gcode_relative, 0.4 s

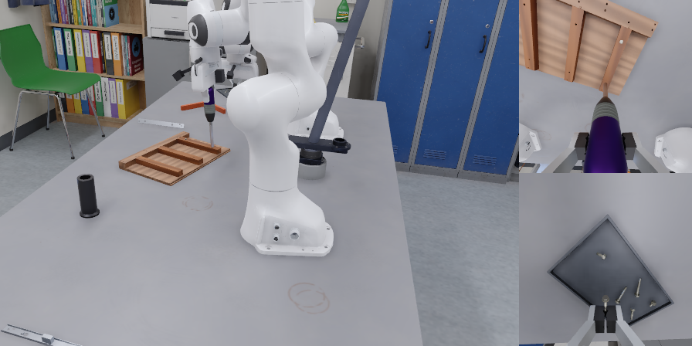R 413 -736 42, 1 1 -100, 100 -4 1, 2. L 338 -59 191, -11 5 -99, -1 -100 -5, 35. Camera -71 1325 632, 15 -89 -44, -98 -19 5

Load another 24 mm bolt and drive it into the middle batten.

T1 G91 G1 X7.0 Y57.6 Z24.4 A9.0 B0.0 C0.4 S3.2
T2 G91 G1 X26.9 Y-9.0 Z-6.2 A3.2 B9.1 C0.5 S0.2
